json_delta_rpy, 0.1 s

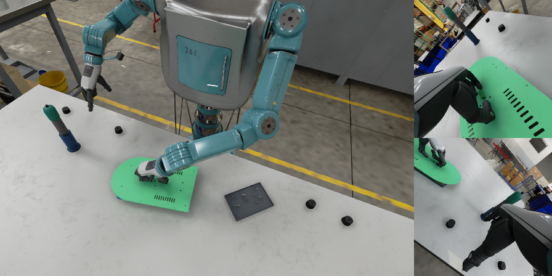R 312 -353 891, -8 0 -100, 100 0 -8, 71, tips 15 -12 123, 16 105 124, 6 44 77. L 495 -21 783, 2 2 -100, -21 98 1, 19, tips 17 -23 106, 17 -72 107, 6 -44 74. Base. Camera 793 251 1490, -61 -19 -77, -37 93 7

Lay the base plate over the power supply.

{}
